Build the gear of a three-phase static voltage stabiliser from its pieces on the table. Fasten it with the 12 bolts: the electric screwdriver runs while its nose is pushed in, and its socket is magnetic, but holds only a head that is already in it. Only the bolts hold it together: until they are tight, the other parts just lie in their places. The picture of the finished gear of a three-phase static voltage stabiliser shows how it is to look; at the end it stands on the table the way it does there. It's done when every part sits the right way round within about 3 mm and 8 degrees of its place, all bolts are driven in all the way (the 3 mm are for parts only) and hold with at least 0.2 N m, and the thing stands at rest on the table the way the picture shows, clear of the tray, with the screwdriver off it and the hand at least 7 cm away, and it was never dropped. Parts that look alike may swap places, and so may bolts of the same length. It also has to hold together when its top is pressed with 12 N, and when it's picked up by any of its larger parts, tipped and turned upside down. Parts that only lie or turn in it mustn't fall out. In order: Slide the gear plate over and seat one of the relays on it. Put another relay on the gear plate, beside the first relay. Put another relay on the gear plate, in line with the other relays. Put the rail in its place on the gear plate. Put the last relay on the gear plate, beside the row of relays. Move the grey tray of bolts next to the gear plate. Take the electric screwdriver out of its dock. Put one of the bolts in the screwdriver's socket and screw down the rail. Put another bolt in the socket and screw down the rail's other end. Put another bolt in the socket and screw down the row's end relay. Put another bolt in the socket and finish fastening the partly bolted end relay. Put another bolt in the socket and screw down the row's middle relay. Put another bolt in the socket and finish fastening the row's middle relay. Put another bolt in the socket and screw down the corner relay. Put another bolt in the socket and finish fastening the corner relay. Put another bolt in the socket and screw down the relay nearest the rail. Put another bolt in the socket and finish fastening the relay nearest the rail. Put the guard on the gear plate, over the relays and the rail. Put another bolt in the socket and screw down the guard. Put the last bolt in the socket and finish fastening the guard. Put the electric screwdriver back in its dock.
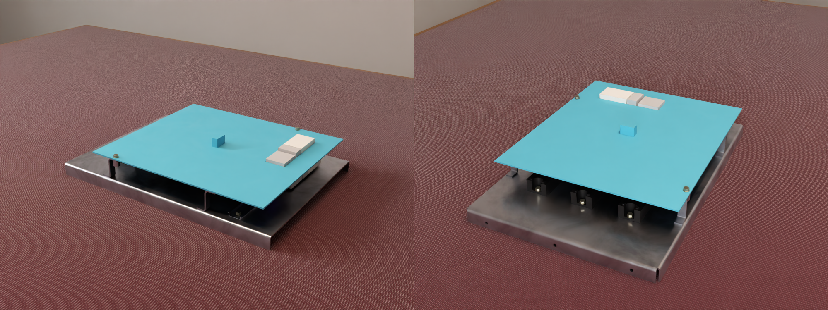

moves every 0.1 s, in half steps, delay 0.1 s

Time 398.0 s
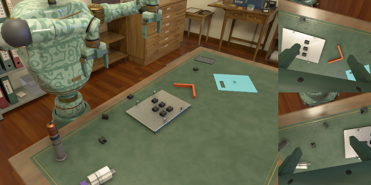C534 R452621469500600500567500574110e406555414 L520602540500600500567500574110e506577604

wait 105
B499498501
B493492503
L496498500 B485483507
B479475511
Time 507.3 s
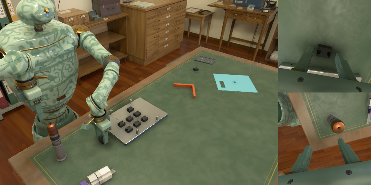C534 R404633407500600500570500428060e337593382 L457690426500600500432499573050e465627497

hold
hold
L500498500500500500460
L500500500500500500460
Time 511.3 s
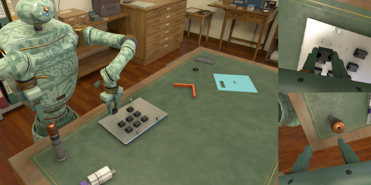C534 R404633407500600500570500428060e337592383 L470675459500600499570500572032e489610528

L498536502
L496522498
L498510500
hold
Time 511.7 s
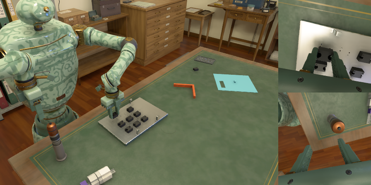C534 R404633407500600500570500428060e337592383 L469681459500600501571500570032e488613527

hold
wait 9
L498500500
L498502500
L500506500
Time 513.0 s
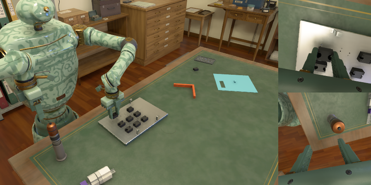C534 R404633407500600500570500428060e337592383 L469682459500600500571500570032e488613527

L500512502498502500500e500516504
L498518504
L500520504
L500516502
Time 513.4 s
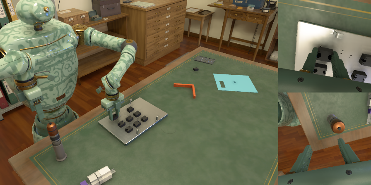C534 R404633407500600500570500428060e337592383 L469685460500600500572500570032e488616528

L500512502
L498508502
hold
L500502500
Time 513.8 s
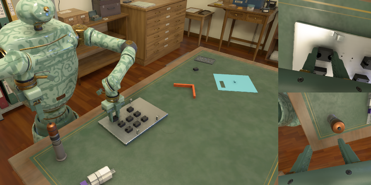C534 R404633407500600500570500428060e337592383 L469687460500600500572500570032e488617528

hold
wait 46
L498500502500500500514
R498500502 L498500502500500500511
R494500502
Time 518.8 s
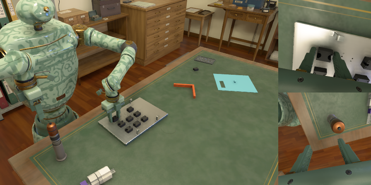C534 R404633407500600500570500428060e337592383 L469688460500600500572500570043e488618528

L500492500
L500480500
L500460502
L500440504500498500508
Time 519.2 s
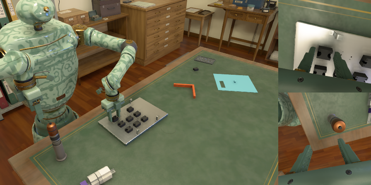C534 R403633407500600500570500428060e336592383 L469683460500600500572500570043e488615529

R498498502 L508440503500488500500
L520454502500474500520
L534472501500458500500
L546484500500444500511
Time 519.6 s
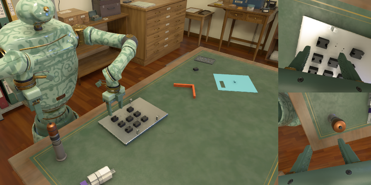C534 R403633407500600500570500428060e336592383 L474673460500600499557500582064e489609530

L552492500502438500500
L556494501502434500505
L558496501500432500500e502514506
L558498501498434500500
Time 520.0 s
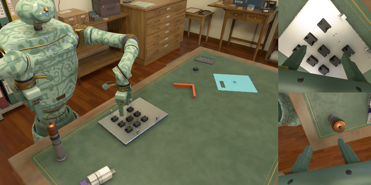C534 R403633407500600500570500428060e336592383 L486671460500600501510499600080e490611532

L560498501498434498500
L556498501500434498500
L556496501500434500500
L556494501500434500500
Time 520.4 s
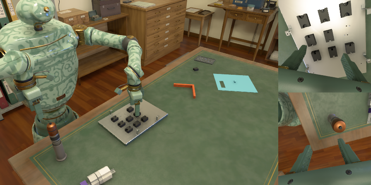C534 R403633407500600500570500428060e336592383 L499671460499600500459499591080e490612531

L556496502500434498500
L554496502500434498500
L550498502498436498500
L546500502498440498500
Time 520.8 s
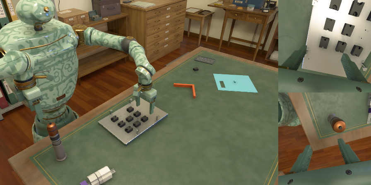C534 R403633407500600500570500428060e336592383 L511671460499600500419499559080e489613528

L536498501500452500500
L524498500500470500500
L512498501500484498500
hold
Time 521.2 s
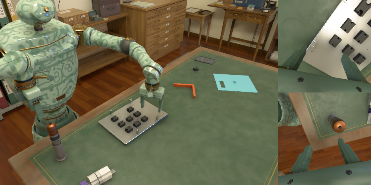C534 R403633407500600500570500428060e336592383 L517670460499600500406499535080e488613525

L500498500
hold
hold
hold
B500500494
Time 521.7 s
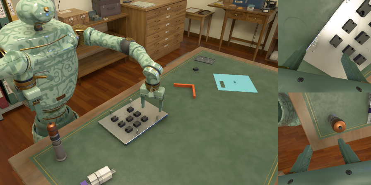C534 R403633407500600500570500428060e336592383 L517670460500600500406500535080e487613525

B501500482
B503500470
B504500458
B504501447
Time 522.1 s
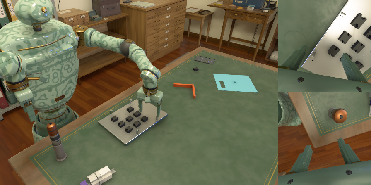C534 R394633403500600500563500422060e325592384 L512670445500600500410500543080e488613513

B505501439
B506500432
B506500428
B506500426
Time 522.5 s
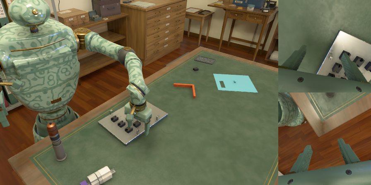C534 R370633397500600500546500411060e299592393 L495671414500600500421500561080e485613485

B506500427
B505500432
B505500437
B504501446
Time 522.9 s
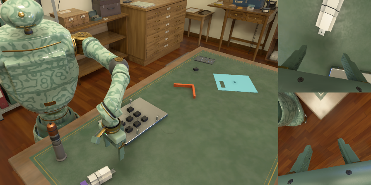C534 R345633395500600500526500403060e275592406 L471670386500600500435500576080e476613458

B503501456
B503500468
B502500480
hold
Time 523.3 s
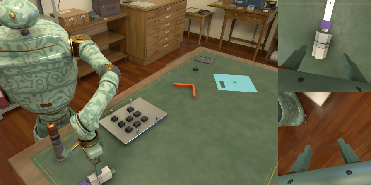C534 R333633397500600500516500401060e264592415 L457670374500600501444500583080e470613445

hold
hold
hold
hold
